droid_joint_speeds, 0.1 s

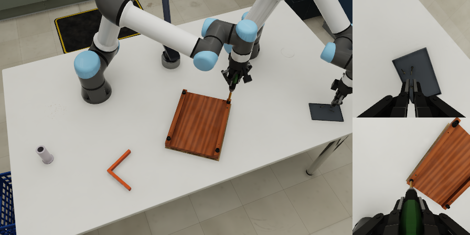R joints 48 23 82 104 89 48, 382 151 213, -2 0 -100, 0 -100 0, 28. L joints -35 17 114 131 90 -171, 567 607 71, 0 0 -100, 69 -72 0, 6. Camera 1102 -385 1228, -52 19 -83, 35 94 0

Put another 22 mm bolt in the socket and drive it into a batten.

[0.00, 0.01, 0.03, 0.03, 0.00, 0.00, 1.00, 0.00, 0.00, 0.00, 0.00, 0.00, 0.00, 0.91]
